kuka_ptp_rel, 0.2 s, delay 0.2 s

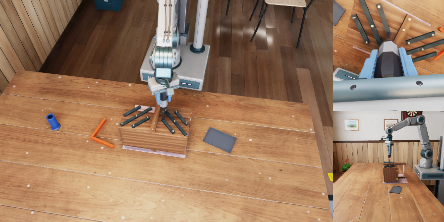R joints -16 11 -6 103 1 65 -23, 497 83 1088, 0 -1 -100, 55 -84 1, 34. Torso joints 507. Base. Camera 1179 246 1937, -59 -13 -80, -22 98 0

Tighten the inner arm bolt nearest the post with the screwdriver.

PTP_REL {A1 0.01, A2 0.04, A3 0.00, A4 0.11, A5 0.01, A6 -0.15, A7 -0.01}
GRIP(24.2)
